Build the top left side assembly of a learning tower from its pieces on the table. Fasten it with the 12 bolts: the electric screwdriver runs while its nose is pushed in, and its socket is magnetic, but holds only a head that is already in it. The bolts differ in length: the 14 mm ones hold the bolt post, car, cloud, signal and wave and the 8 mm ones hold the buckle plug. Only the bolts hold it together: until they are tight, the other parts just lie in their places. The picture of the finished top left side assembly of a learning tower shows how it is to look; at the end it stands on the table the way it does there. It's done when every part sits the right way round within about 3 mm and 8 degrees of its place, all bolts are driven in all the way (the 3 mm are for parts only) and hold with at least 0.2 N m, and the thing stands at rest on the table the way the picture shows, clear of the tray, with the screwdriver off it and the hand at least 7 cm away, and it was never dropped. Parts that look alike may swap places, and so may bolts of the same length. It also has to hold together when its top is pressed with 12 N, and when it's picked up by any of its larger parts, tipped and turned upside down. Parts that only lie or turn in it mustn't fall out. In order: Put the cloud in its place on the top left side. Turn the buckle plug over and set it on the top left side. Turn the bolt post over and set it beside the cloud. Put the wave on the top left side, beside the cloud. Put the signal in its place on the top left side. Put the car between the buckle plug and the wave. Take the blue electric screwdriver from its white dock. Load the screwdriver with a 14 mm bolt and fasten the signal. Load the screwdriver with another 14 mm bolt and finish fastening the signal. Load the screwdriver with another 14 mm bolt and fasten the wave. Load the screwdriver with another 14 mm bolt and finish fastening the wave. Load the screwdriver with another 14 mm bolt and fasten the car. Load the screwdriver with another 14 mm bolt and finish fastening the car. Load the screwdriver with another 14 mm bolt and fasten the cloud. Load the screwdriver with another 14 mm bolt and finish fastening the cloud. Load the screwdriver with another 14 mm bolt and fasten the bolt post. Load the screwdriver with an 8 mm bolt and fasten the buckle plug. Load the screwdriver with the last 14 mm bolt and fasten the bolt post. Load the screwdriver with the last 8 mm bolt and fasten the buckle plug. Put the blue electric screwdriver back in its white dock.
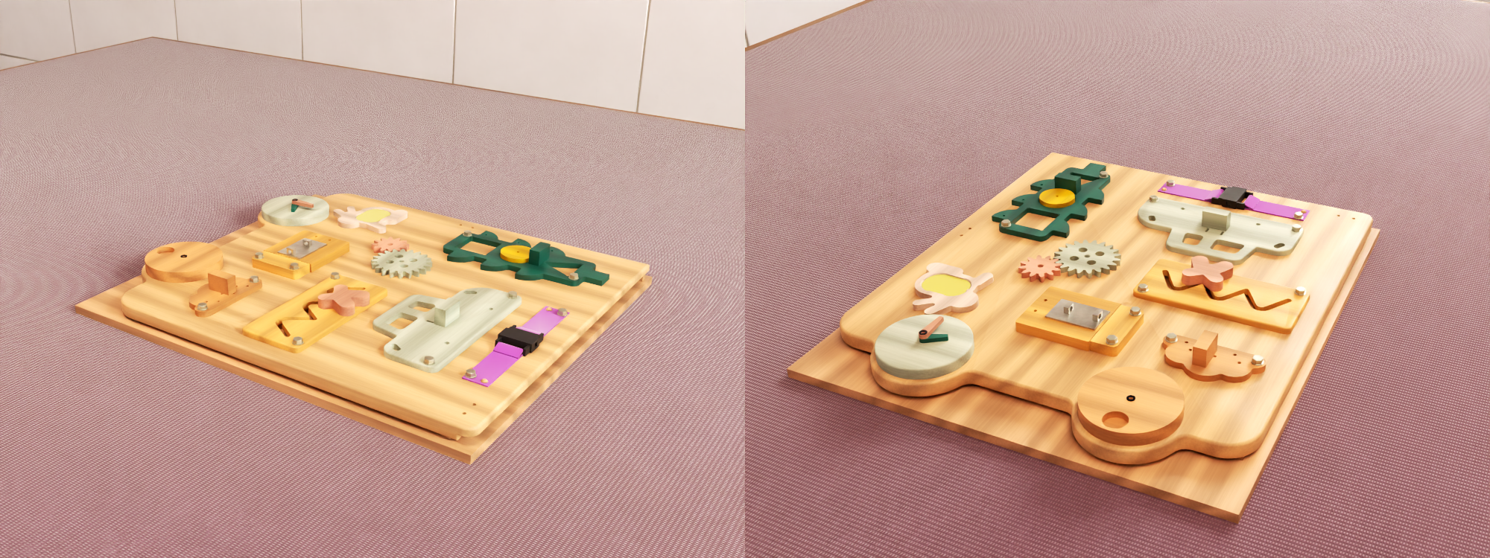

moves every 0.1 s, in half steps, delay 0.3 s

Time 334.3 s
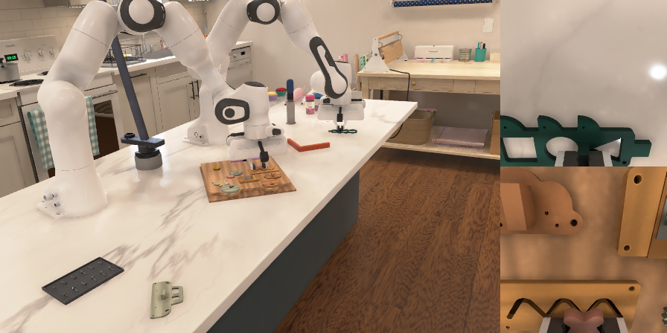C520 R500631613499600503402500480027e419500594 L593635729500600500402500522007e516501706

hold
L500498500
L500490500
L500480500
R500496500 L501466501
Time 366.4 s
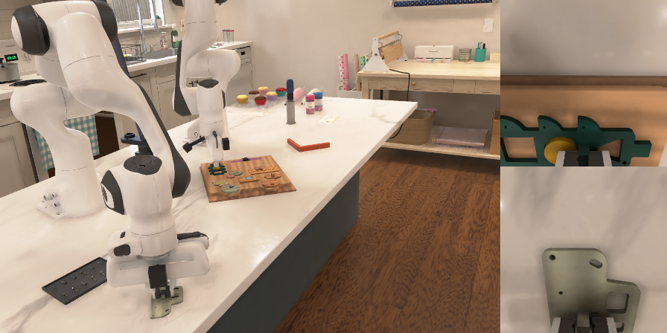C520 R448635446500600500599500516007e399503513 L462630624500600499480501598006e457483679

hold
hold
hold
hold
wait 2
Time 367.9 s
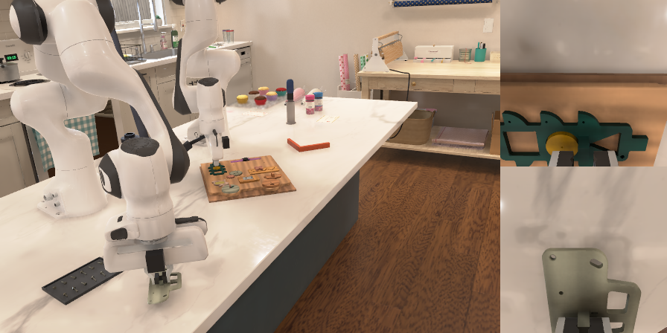C520 R448625447500600500599500515007e397498517 L463628624500600499480501598014e457482681

R525492594500520500500 L527428509501492499540
R526498600501522501500 L544426515503486500535
R524498601501524501500 L560430525501480501500
R523498600500524500500 L570436531501476501500
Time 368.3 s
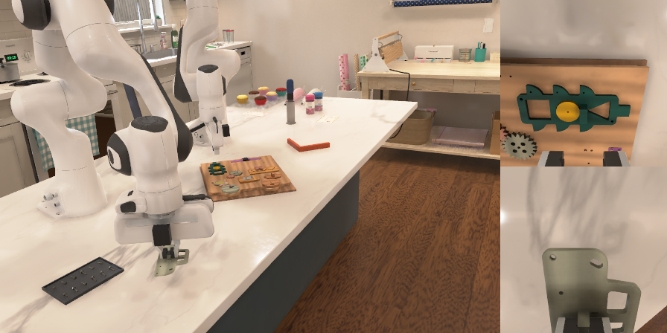C520 R451619461501600500600500503007e396491525 L464616625500600499478501598036e457477693

R526498600500522500500 L577440536500472500500
R524498601501522501500 L580446541500470500500e508496580
R526498603503524500500 L581450545500470500500
R524500601501524499500 L580452547503470500500
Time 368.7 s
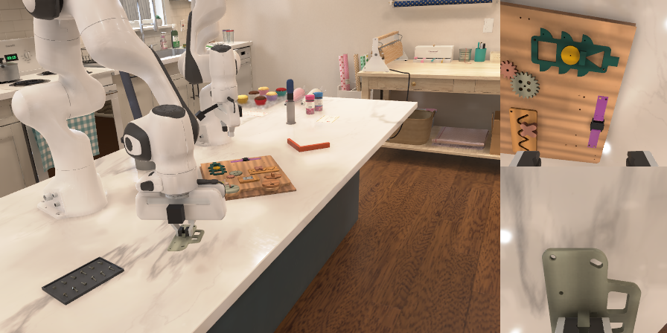C520 R456619482500600500599500485007e396486535 L477602630500600499464501593063e459472712

R523500600500522500500 L580454550503468500500
R524500599501522501500 L579456554501466499500
R526498600501524501500 L576458560501466499500
R526498600500524500500 L573462563501466499500
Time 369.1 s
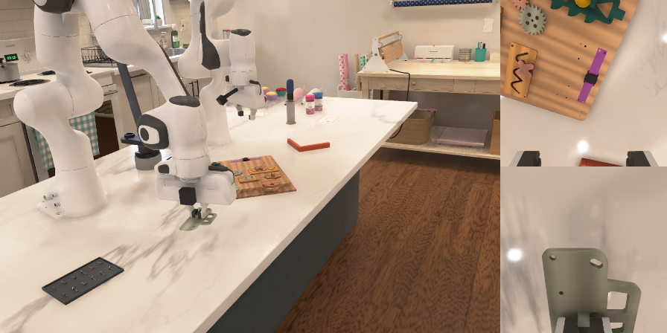C520 R462619504500600500594499467007e397482543 L494591639500600499444501583063e459472728

R524498601500522500500 L570464565501466499500
R524498601501522499500 L570466571501466499500
R524500601501522499500 L569468573500466500500
R524500601500524500500 L568470577500466500500
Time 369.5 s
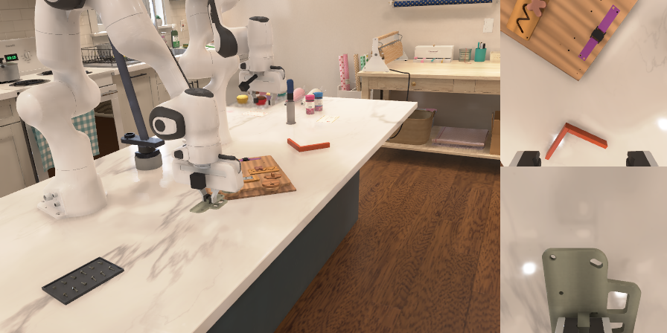C520 R467619526500600500587500450007e397481551 L510582652500600499426501567063e455474740

R526500600501524501500 L562470580503464500500
R526498600501522501500 L558472584503464500500
R523498600501522499500 L555474587501464499500
R524496601501522499500 L552476590501464499500
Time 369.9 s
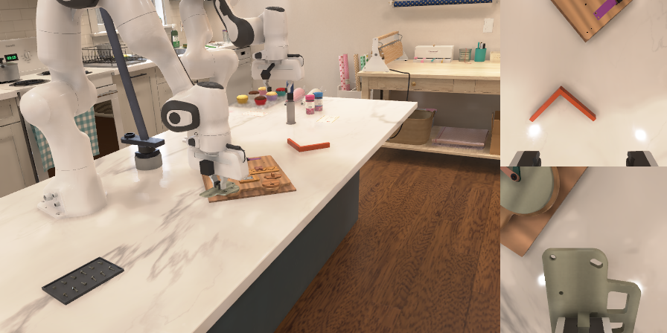C520 R472618548500600500576500435007e399480558 L524576668500600499411501546063e449476747

R526496600500524500500e513506538 L548478591501464499500e475508509
R526498600500524500500 L542480594503464500500
R526498603500522500500 L538480596501464499500
R524498601501522499500 L534484597503464500500
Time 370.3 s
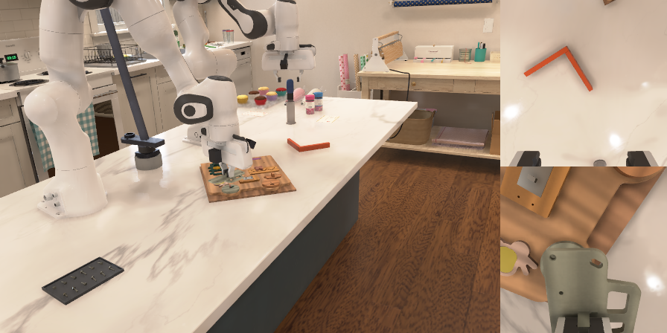C520 R478618569500600500563500423007e401481564 L535570686500600499402500522063e442478750

R524498601501522499500 L530484599500464500500
R524500599500524500500 L524488601500466500500
R526498600500524500500 L521490604501466499500
R524498601500522500500 L517492603503466500500
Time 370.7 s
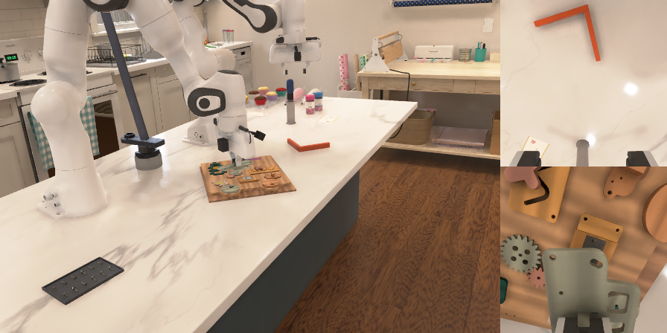C520 R483617591500600500548500412007e404483572 L543566706500600499400500495063e437480751

R524500601501522499500 L513494604503464500500
R523504592501520499500 L507500605501466501500
R518510576501518499500 L502502605501466501500
R514516552501512499500 L494506603501468499500
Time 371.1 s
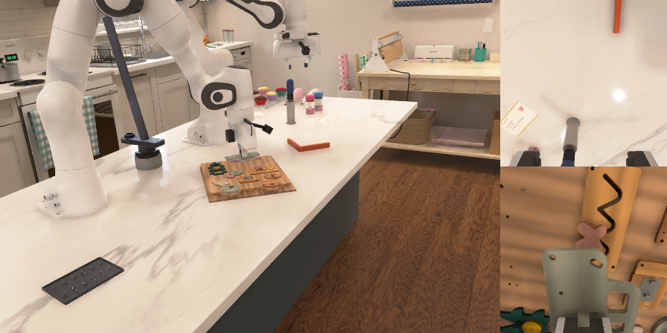C520 R489617613500600500532500405007e409487580 L547564728500600499405500470063e433480749

R509520531500506500500 L492510603501468499500
R504520513 L487518599501468501500e503498494
R501516504 L484526596501470501500
R500510500501500499500 L484534588501474499500
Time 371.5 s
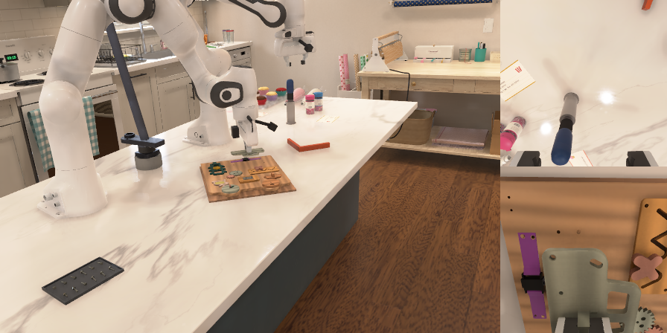C520 R492620627500600500520500402007e413492587 L547565751501600499415500448063e431480747

L483542572501478499500
L485544550503484500500
R500500500 L491542530501492501500
L496532513500496500500
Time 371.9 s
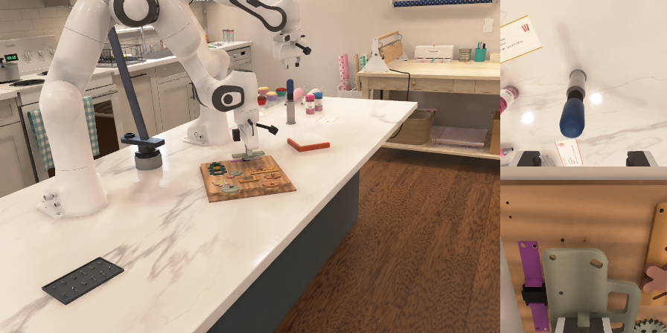C520 R492623628500600500519500402007e415494589 L544571770501600499428500431063e433479745

L500520503501498499500
L500510500
hold
L500502500
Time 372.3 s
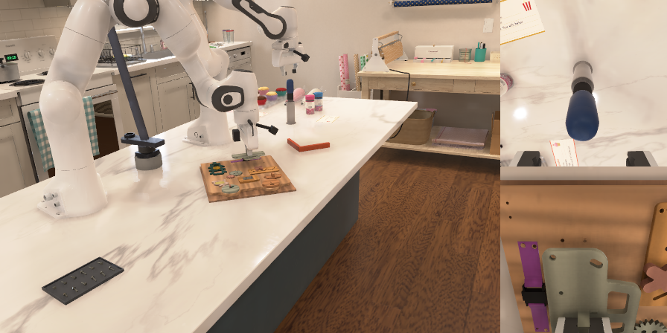C520 R492623628501600501519500402007e415494588 L542578776500600499432500426063e438477745

hold
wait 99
R500506500 L500502500
R500514500 L500508500
R500522500499500501500 L500516500
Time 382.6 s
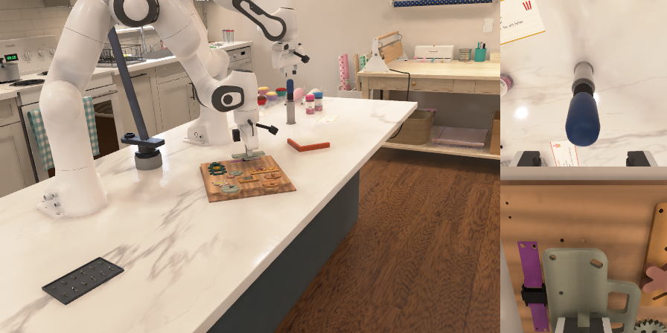C520 R492623628500600501519500402007e415494588 L542579776501600500432501426063e439477744

R500528500 L500520500
R499526501 L499526501
R497520500 L499530501
R499514501 L500530500
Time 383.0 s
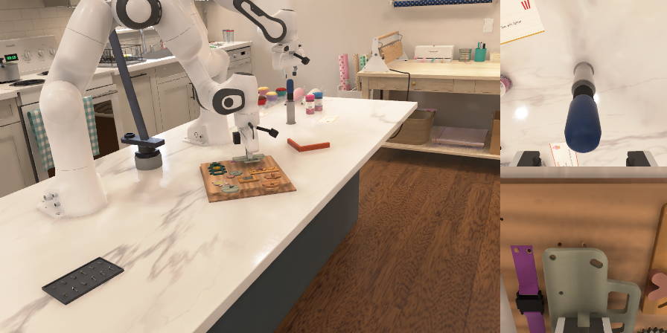C520 R492626628500600500519500402007e416496589 L542582776500600500432500426063e440477744

R500510500 L500528500
R500506500 L500526500
R500504500 L500524500
R500504500 L500520500
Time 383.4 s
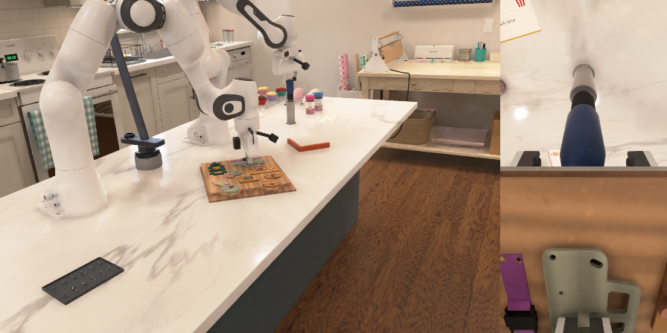C520 R492630628500600500520500402007e419498590 L542588776500600500432500426063e445476744

L500516500
L500510500
L500506500
hold
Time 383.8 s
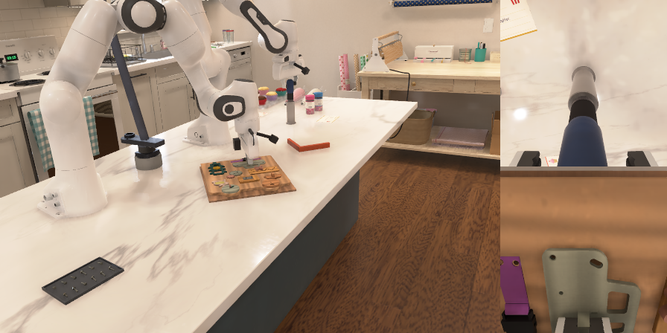C520 R492631628500600500520500402007e419499590 L542593776500600500432500426063e450475743

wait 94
R500500500
hold
R500500500500502500514
R500500500500502500508
hold
hold
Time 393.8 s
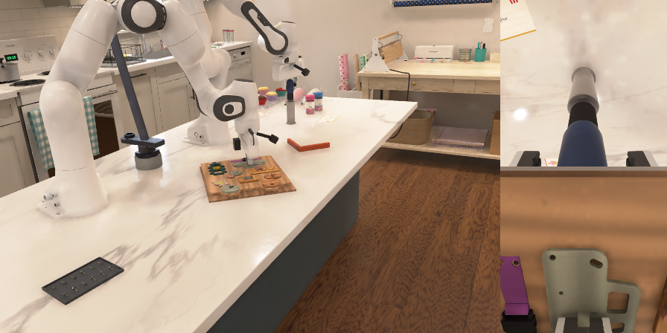C520 R492631628500600500519500402007e419499590 L542594776501600500432501426063e451475742

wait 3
R500496500
R500492500
R500482500
R499472499
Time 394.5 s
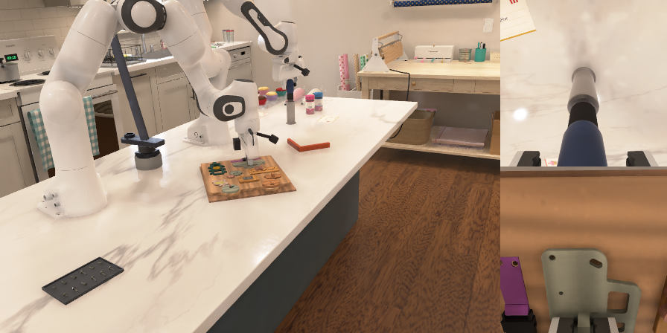C520 R492631628500600500519500402015e419499590 L542594776501600500432501426063e451475742

R500460494
R503454486500500500495
R505458466500502500500
R503468445499506501500
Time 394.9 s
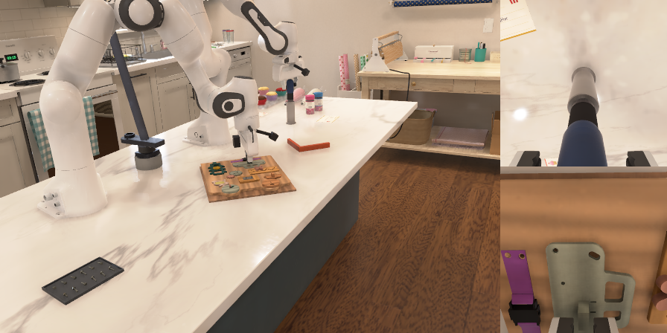C520 R492627628500600500519500402015e417497590 L542594776501600500432501426063e451475742

R504484421499508501500
R504494407500510500500
R501502395500512500500e493488473
R497504394500510500500
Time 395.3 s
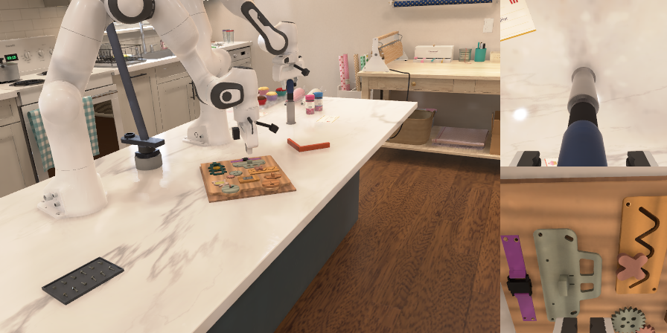C520 R493619621500600500517500401009e413491585 L542594776501600500432501426063e451475742

R494504394500510500500
R491504394500512500500
R487502398499512501500
R484502396499512501500
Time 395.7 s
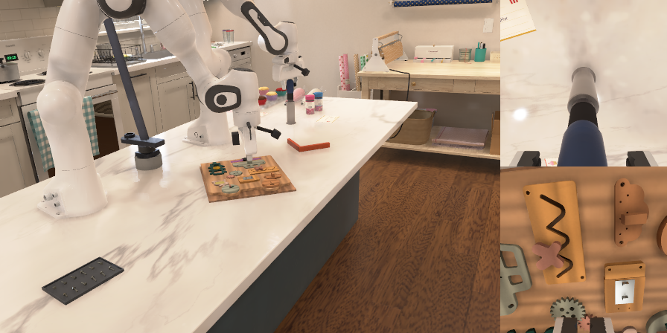C520 R493618600500600500510500400009e411488579 L542594776501600500432500426063e451475742

R481504396500512500500
R477502397500512500500
R472502400500512500500
R469502400500512500500
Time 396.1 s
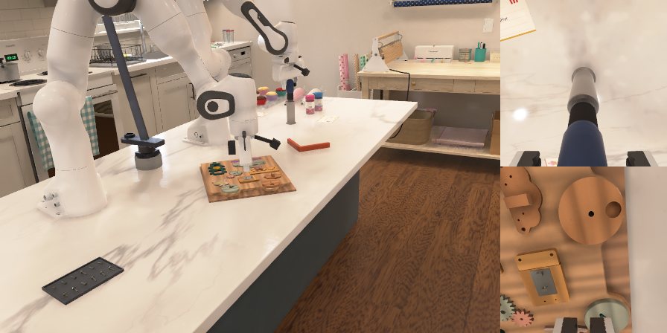C520 R490619577500600500501500400009e409486572 L542594776501600500432500426063e451475742

R465504402499512501500
R462504404499514501500
R458504406500514500500
R456504407499514499500
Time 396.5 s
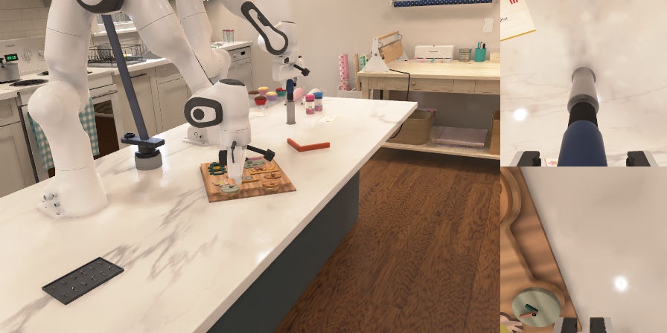C520 R484620556500600500492500400009e407484565 L542594776501600500432501426063e451475742

R452504409500512500500
R451504407500512500500
R446504409499514501500
R442506413499514501500
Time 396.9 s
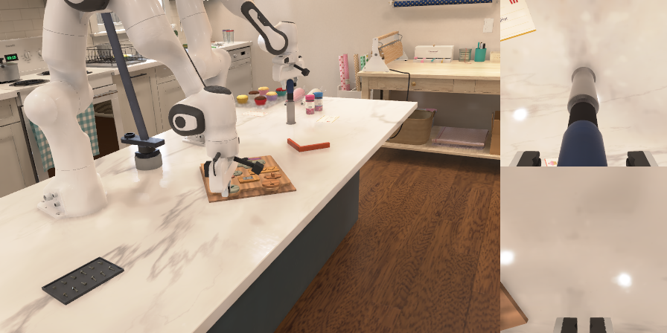C520 R476621535500600500482500402009e404483558 L542594776501600500432501426063e451475742

R438506415500514500500
R434506416500514500500
R434504419500514500500
R431504422500514500500
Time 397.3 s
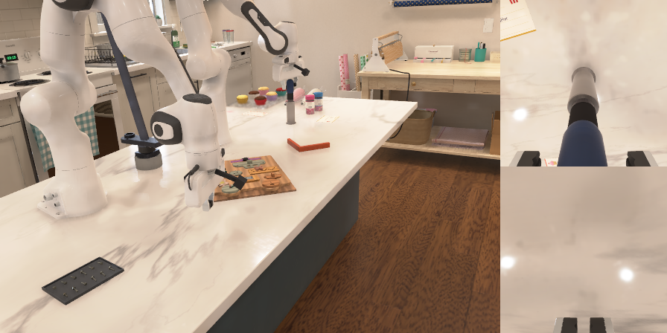C520 R464621516500600500473500404009e401482552 L542594776501600500432501426063e451475742

R428504425499514501500
R424502429499516501500
R423504430500516500500
R420504430500514500500
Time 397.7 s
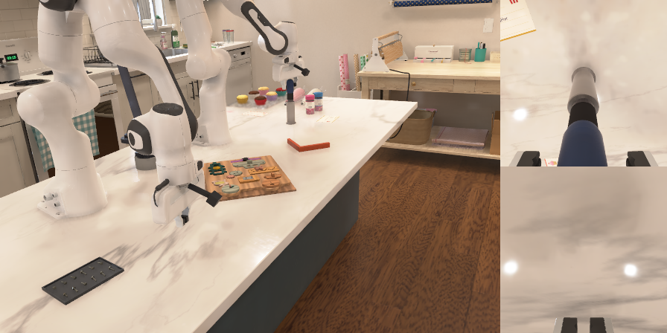C520 R450623498500600500464501407009e398482546 L542594776501600500432501426063e451475742

R417504436500514500500
R416504438497514500500e487502479
R413504440499514501500
R411504445500514500500
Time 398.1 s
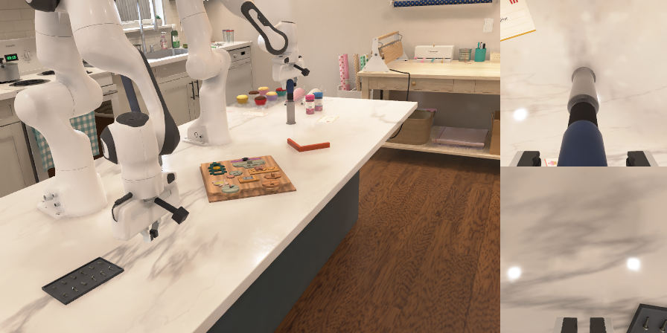C520 R433623483500600500454501411009e394482540 L542594776501600500432501426063e451475742

R414504450500514500500
R422506457499514501500
R440510467499510501500
R457514478500508500500
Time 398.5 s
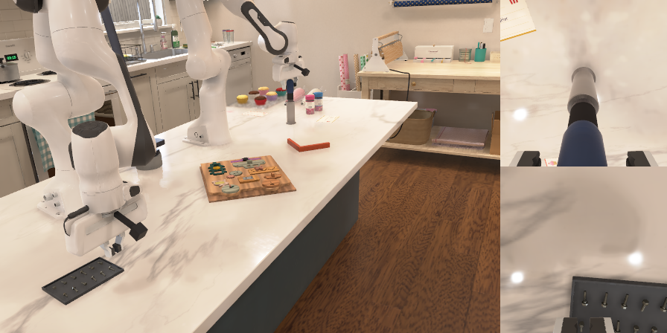C520 R414624471501600500445500416009e390483535 L542594776501600500432501426063e451475742

R477514489
R490510496
R500506500
hold
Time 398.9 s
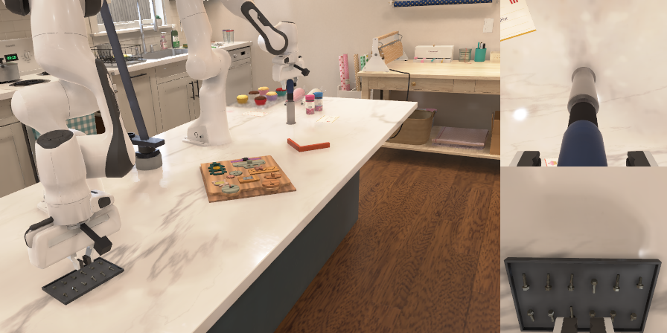C520 R401626463501600500439500421009e388484530 L542594776501600500432501426063e451475742

hold
hold
R500500500
hold
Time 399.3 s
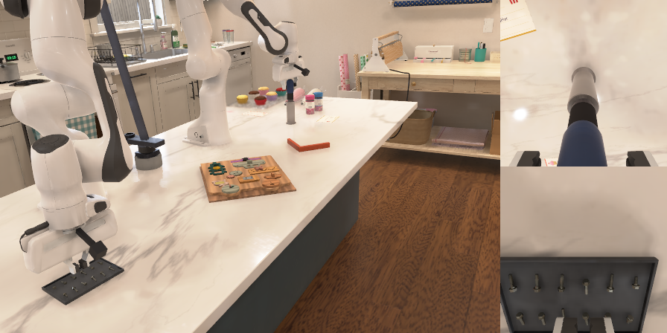C520 R400628463500600500438500421009e388485528 L542594776501600500432501426063e451475742

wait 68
R499506499
R500514497500498500500
R500524497500496500500
R499530496500494500500
R497528500
R497520500
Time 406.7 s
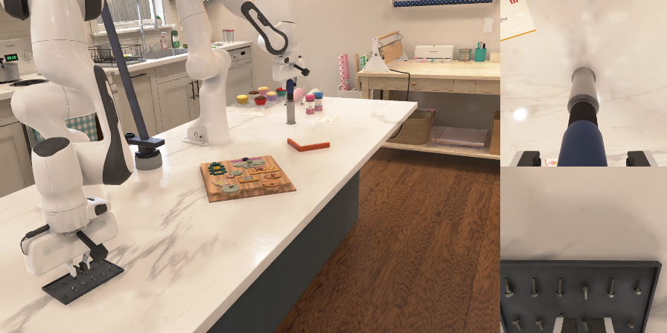C520 R400630462500600500439500421009e388486527 L542594776501600500432501426063e451475742

R500512500
R500510500
hold
R500502500
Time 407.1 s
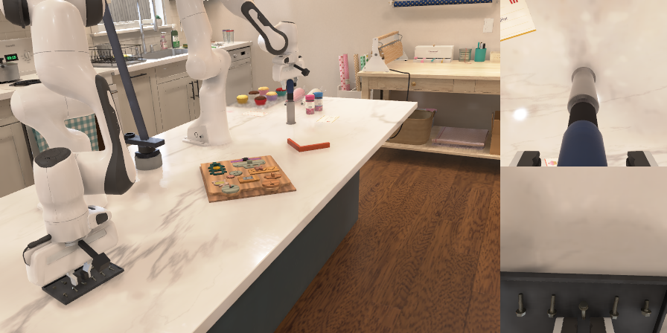C520 R399635462500600500441500419009e390490523 L542594776501600500432501426063e451475742

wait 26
R500500500500498500491
hold
hold
hold
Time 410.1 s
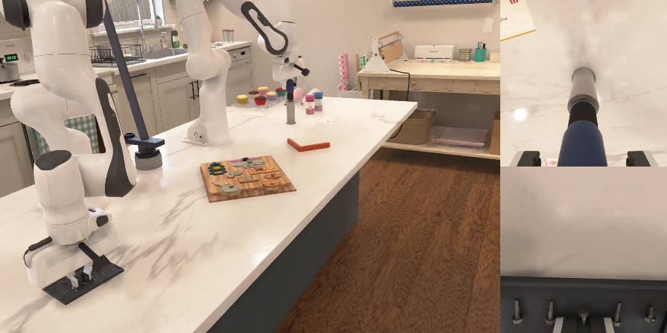C520 R399636462500600500441500419009e390491522 L542594776501600500432501426063e451475742

hold
R500498500
R500494500
R500484500
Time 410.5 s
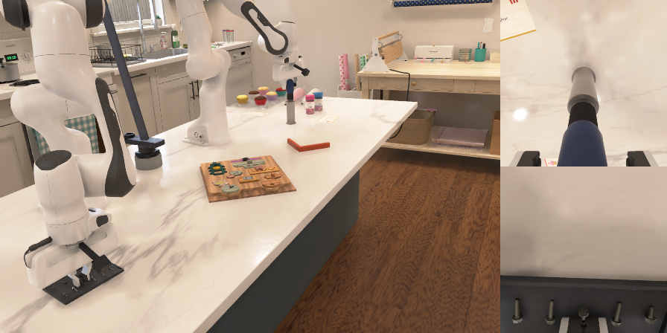C520 R399636462500600500441500419002e390491522 L542594776501600500432501426063e451475742

R500476500
R500468500
R500468500
R500476500
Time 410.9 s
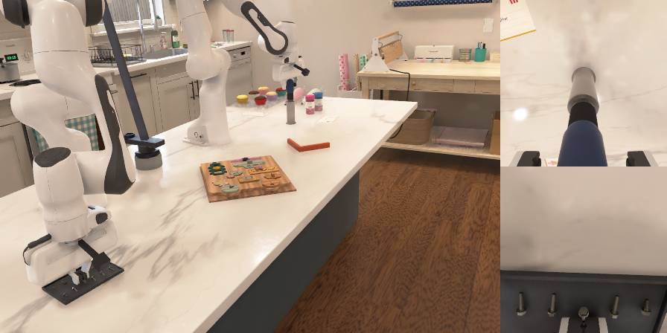C520 R399633462500600500441500419002e390489523 L542594776501600500432501426063e451475742

R500486500
R500492500
hold
hold
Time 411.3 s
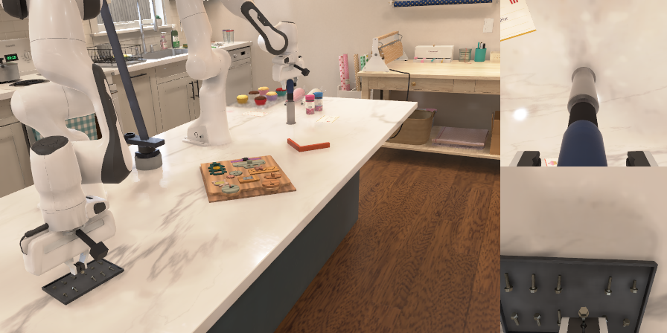C520 R399628462500600500442500419002e388486528 L542594776501600500432501426063e451475742

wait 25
R503498503 L500500500500500500460
R510496510504494496500 L500500500500500500460
R522492524508486491500 L500500500500500500460
R537486539514478483500 L500500500500500500460
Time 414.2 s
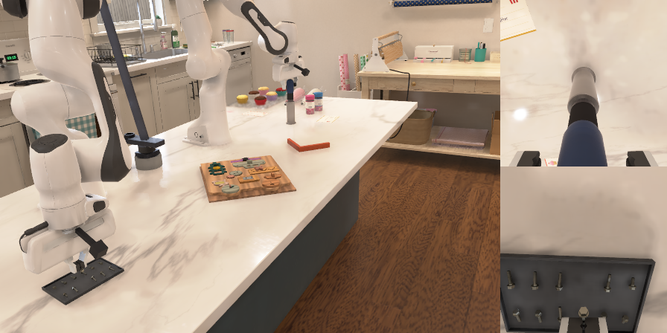C520 R399627462500600500441500419002e387485528 L542594776501600500432501426063e451475742

R553480554518470476500 L500500500500500500460
R560476567524464470500 L500500500500500500490
R566474573524462467500 L500500500500500500490
R569472573522462463500 L500500500500500500490
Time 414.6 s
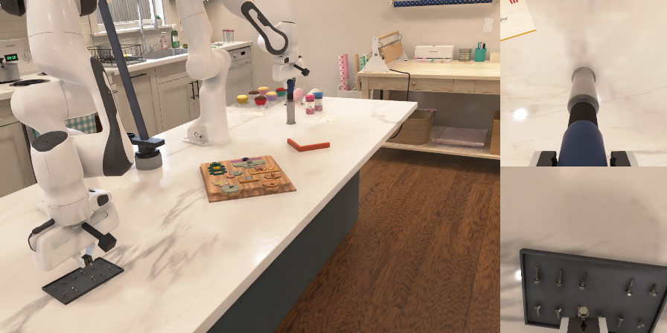C520 R404625467507600506450509414002e385483530 L542594776501600500432501426034e451475742

R569472575521462462500 L500498500
R568472574518464459500 L500494500
R569472573518466456500 L500488500
R568472574516466454500 L500476500
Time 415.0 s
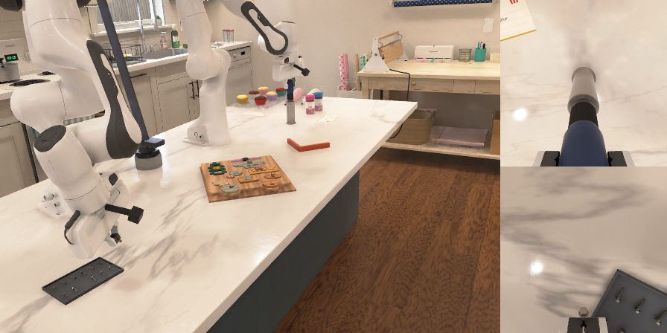C520 R418620482525593526480531407002e381480535 L542594776501600500432501426034e451475742

R568470574513468452500 L501462501
R568470574512472450500 L501444501
R568472574511474449500 L500432500
R569472573509474448500 L500418500
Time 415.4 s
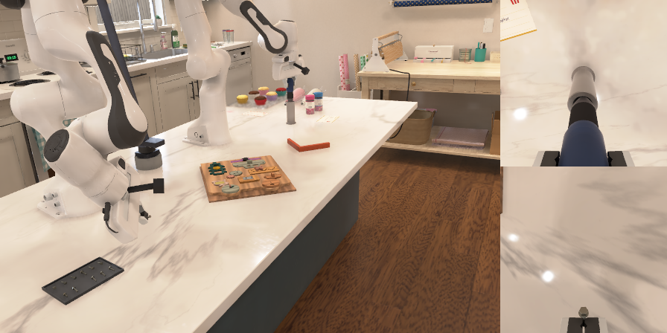C520 R432615498542579545516542411002e380479538 L542592776500600500432501426034e449475743

R569472573509476448500 L500410497
R568470574508480446500 L500408497
R568470574506484445500 L497414492
R565472571505486446500 L494428475e459516505
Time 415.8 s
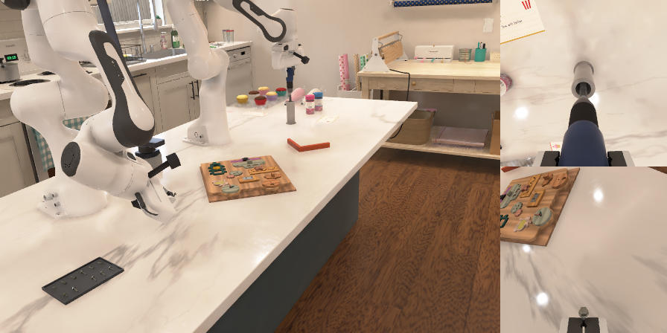C520 R447609513556557560549535420002e382479538 L542578776501600500432501426034e437477744

R559476566505490452500 L489446453
R549482553504494462500 L482468430
R537488539504496473500 L475484411
R523494525503498486500 L472494400
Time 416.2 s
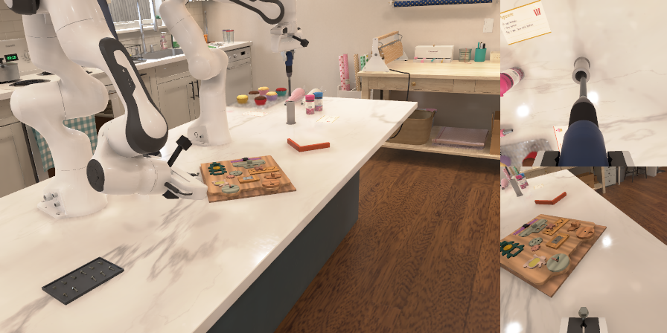C520 R461602529565531570569514429002e386482534 L541560774501600500432501426034e427480744

R512500514 L473498396
R503500506501500499500 L473500396
L473498396
R500500500 L472496394
